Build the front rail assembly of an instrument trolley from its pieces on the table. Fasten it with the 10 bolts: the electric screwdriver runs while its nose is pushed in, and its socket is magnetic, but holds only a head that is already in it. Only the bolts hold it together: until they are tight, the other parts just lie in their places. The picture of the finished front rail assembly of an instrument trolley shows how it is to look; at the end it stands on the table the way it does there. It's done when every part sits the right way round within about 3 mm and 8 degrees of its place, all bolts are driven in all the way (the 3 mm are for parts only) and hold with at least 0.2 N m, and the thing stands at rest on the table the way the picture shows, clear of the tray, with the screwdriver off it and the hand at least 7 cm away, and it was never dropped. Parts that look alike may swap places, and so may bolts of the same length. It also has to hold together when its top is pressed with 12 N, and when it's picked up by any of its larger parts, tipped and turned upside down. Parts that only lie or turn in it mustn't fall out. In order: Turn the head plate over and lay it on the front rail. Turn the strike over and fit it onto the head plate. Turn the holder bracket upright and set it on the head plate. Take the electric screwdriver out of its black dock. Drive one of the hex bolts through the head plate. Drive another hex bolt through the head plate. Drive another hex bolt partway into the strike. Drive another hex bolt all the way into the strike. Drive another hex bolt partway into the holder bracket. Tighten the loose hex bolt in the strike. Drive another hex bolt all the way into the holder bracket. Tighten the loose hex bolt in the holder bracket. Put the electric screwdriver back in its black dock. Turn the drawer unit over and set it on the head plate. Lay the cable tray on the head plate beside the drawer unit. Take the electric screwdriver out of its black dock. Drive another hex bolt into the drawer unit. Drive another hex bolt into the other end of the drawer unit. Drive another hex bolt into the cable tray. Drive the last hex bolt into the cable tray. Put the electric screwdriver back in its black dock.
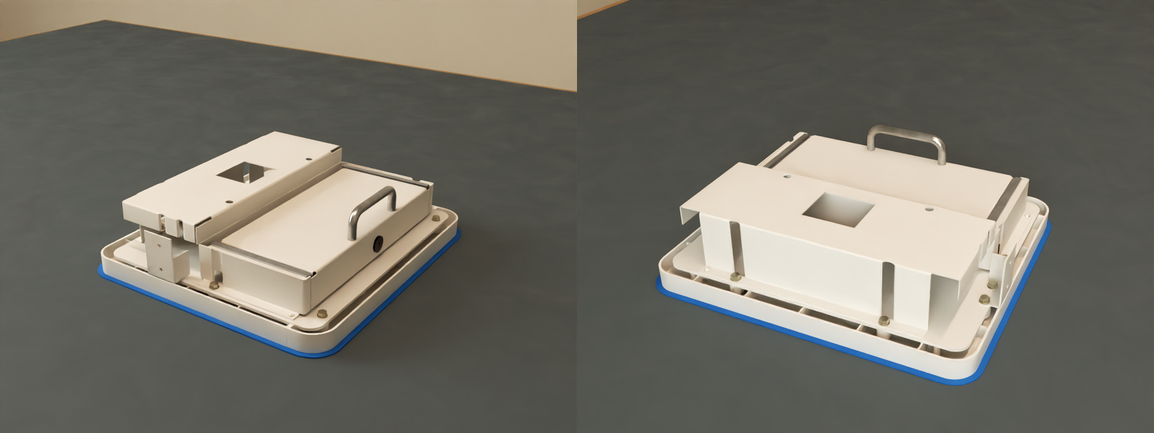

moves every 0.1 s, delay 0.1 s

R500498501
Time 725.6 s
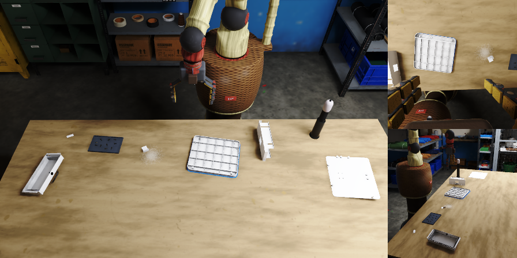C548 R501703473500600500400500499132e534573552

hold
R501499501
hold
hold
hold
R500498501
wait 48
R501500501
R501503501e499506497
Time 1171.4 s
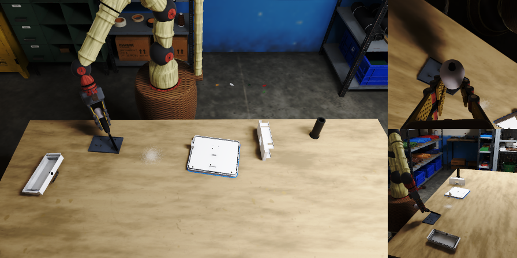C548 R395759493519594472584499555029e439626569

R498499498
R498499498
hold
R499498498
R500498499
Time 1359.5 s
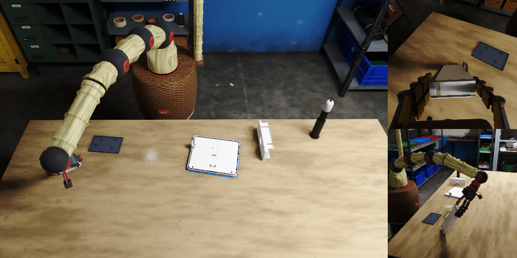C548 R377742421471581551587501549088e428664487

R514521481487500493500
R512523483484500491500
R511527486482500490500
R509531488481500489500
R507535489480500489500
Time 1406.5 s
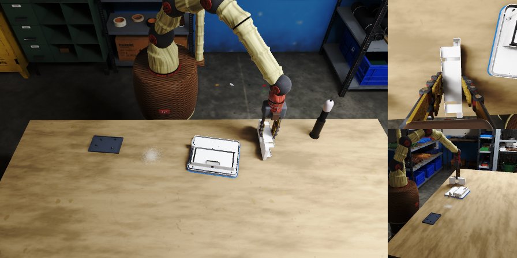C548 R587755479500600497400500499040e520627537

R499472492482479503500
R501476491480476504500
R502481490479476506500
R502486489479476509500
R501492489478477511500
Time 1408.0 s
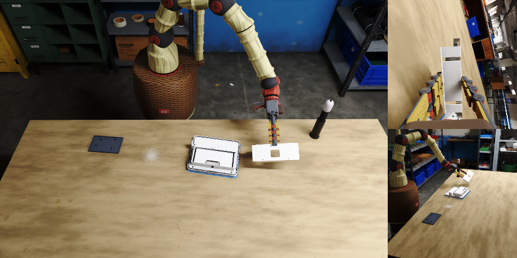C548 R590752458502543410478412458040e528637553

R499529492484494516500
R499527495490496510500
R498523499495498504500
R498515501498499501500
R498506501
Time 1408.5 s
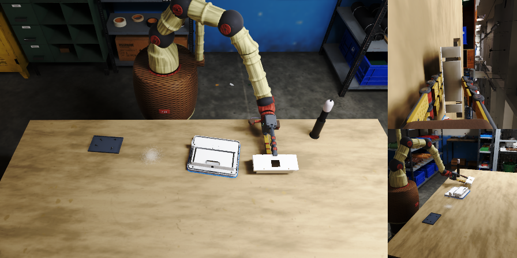C548 R590766454503525403500403475040e538659548

hold
R499498501
hold
hold
R499499501
R499501501
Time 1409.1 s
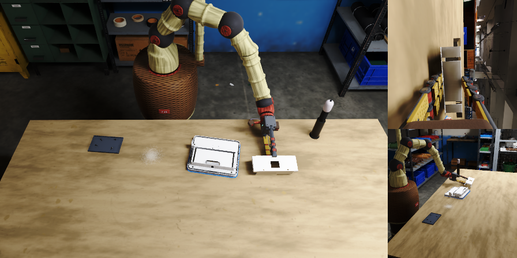C548 R590768454503525403500403475040e539661548

R499502501
R499501501
R499501501
R499501501
R499501501
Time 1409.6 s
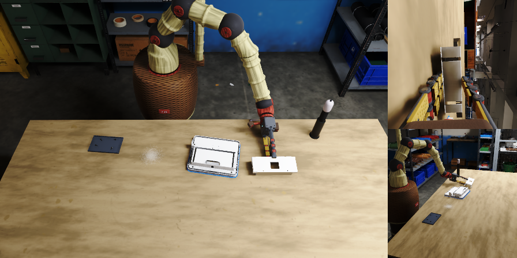C548 R590770454503525403500403475040e539662548

R500501501
R499497501
hold
hold
hold
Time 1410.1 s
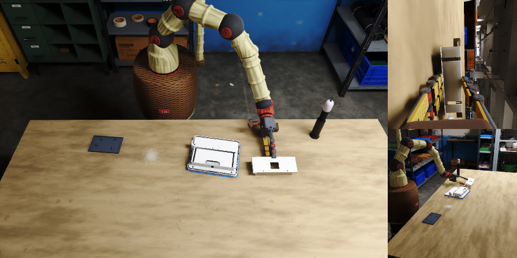C548 R590770454503525403500403475040e539662548

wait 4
R500497501
hold
R500497500500500500504
R499496500
R499496501500500500515
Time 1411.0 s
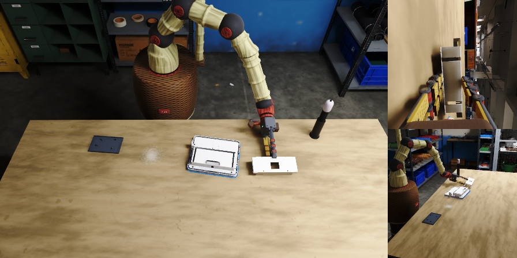C548 R590770454503525403500403475040e539662548

R499496501499500500504
R499495500499500500515
R499495500
R498495500500500500514
R498494500
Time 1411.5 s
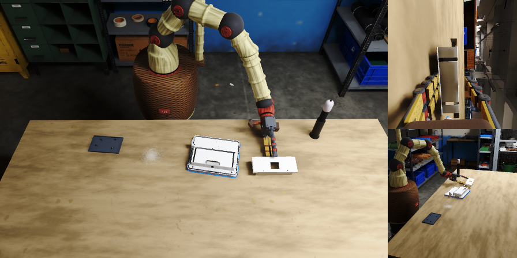C548 R590768454503525403500403475053e539661548

R499493500
R499493500
hold
hold
hold
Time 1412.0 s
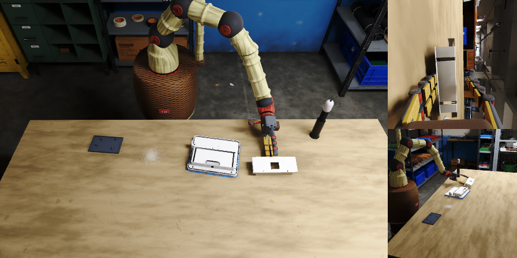C548 R590766454503525403500403475065e538660548

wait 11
R499498501
R499498504506500500500
R500498509513500500500
R500494513517500500500
R499493515519500500500
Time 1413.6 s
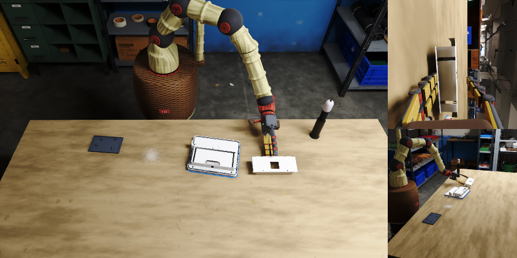C548 R590767455503533406500406467065e537655548

R500483515514500500500
R500474514508501500511
R500472508508501500500
R500475501513500500523
R500479493517500500500
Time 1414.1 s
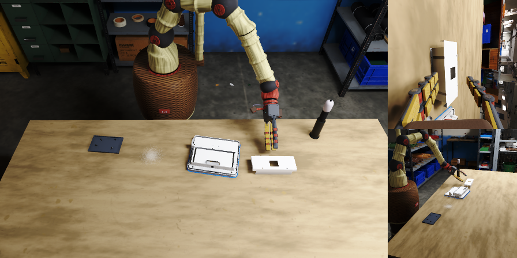C548 R590758462503554416501416446065e530638552

R499485489520501500528
R500490487522501500500
R501493487523500500500
R501495486524500500500
R500497485524500500500
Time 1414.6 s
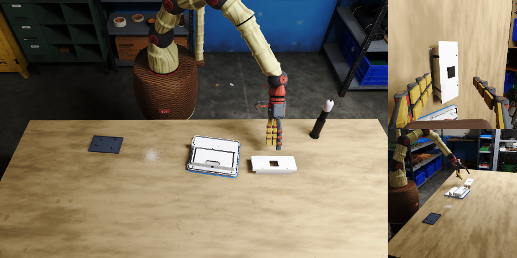C548 R590752457501580440501440420094e524626544

R499499485525500500500
R500502485526500500500
R501506485527500500500
R502507487524499499500
R501506491519499499500
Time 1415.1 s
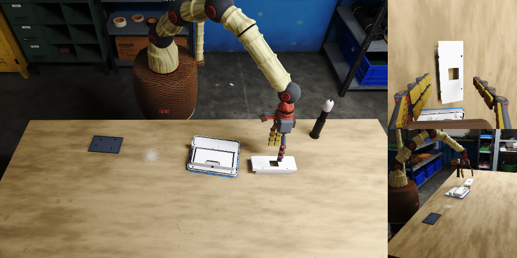C548 R590753449500598482501482402094e525633526

R500502496511500499500
hold
hold
hold
hold
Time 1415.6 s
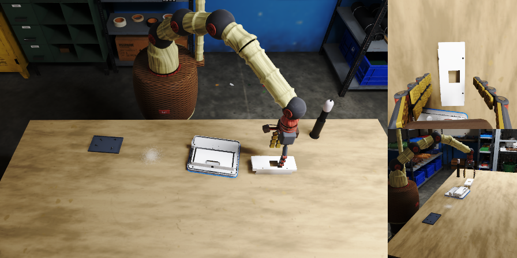C548 R591755446501600500501500400094e525642518

hold
hold
hold
hold
hold
hold
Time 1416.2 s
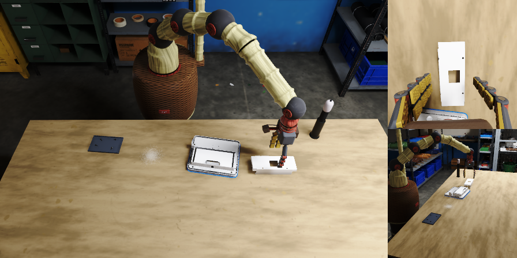C548 R591755446501600500501500400094e525642517

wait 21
R499503501500500500496
R501512502500501500500
R502519502500502499495
R502519501499502499505
R501516501
R499515502
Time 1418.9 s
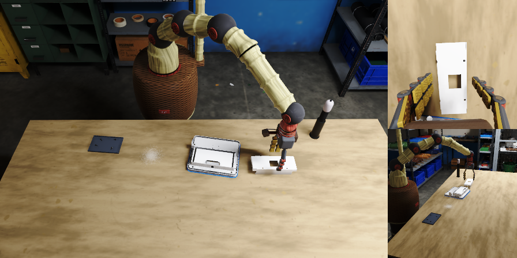C548 R592762446501600500499500400088e527646516

R498511502
R499504501
hold
R499497501
hold
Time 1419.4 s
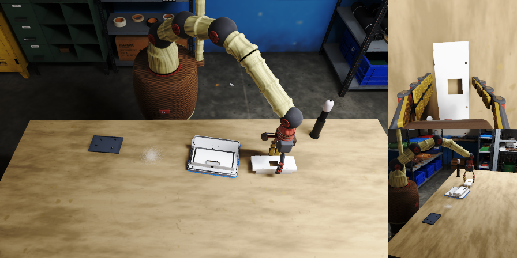C548 R592768447501600500499500400088e528649516

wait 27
R499498501500500500460
R499498501500500500460
R499498501500500500460
hold
R499498501500500500460
R499498501500500500460
R499498501500500500490
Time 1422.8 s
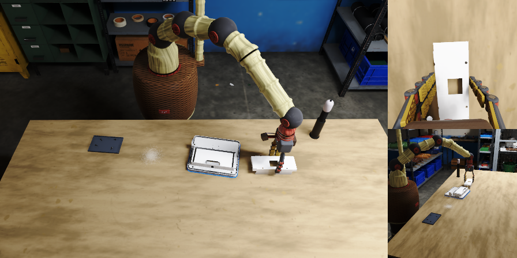C548 R592768447501600500499500400072e528649515

R499498501500500500490
R499498501500500500490
hold
hold
hold
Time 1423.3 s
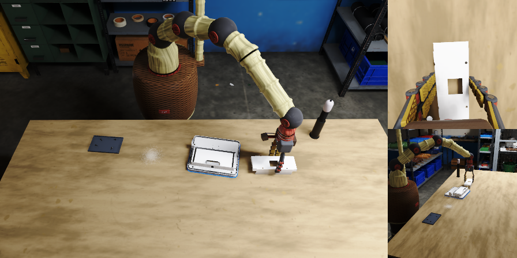C548 R592768446501600500499500400071e528649515

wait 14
R499492502
R498482502
R494470504
R487462507500501500500
R479459510500502500500
R474458511500502500500
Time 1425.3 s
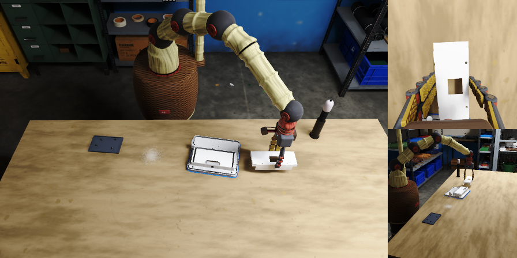C548 R590758448501600500499500400071e525641518

R467463514500502500500
R461471516501503501500
R457480519501504501500
R455486521501504501500
R453492522501503501500
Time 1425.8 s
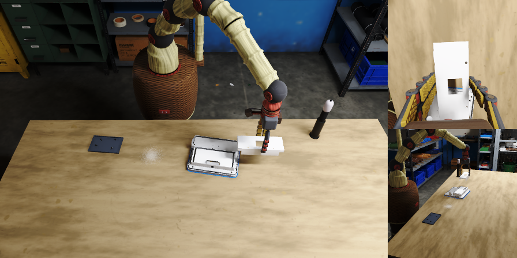C548 R572742455502600499493499400071e512621527

R453494521501503501500
R452498521501504501500
R452501522501504501500
R453506522500503501500
R455511521500503501500
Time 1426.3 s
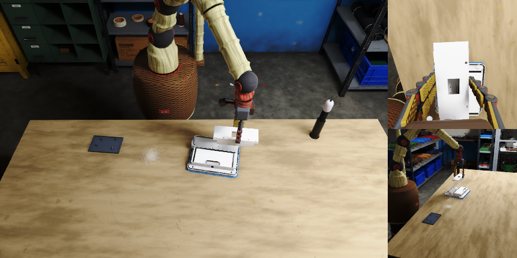C548 R547741466502600500487500401071e497609536

R461518518501503501500
R471522513501502501500
R483522507500501501500
R493519504
R498512501
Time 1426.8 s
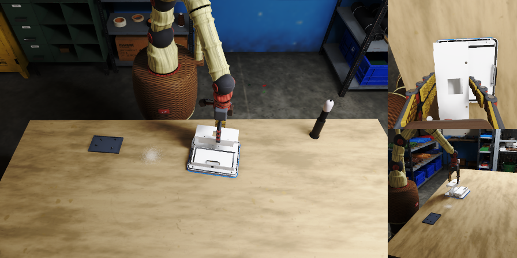C548 R530751474501600501483501401071e491607537

hold
R499498501
hold
hold
hold
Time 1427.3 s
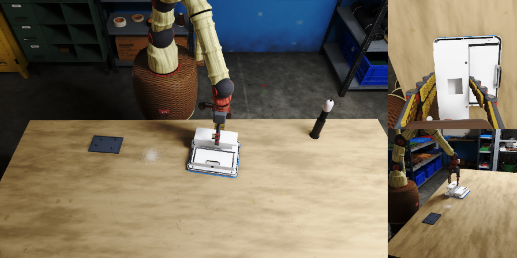C548 R529755474501600500483500401071e492609536

hold
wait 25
R499500501
R500506501
R500511501
R500512500e507507488
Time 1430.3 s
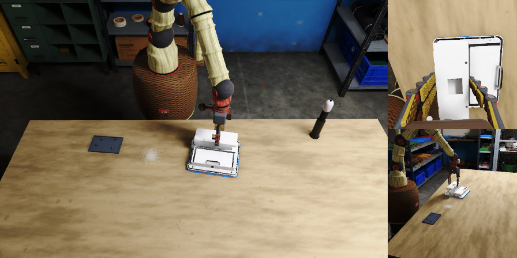C548 R530757474501600500483501401071e492610535

R500510500499500499500
R500508499
R499505500
R499501500
hold
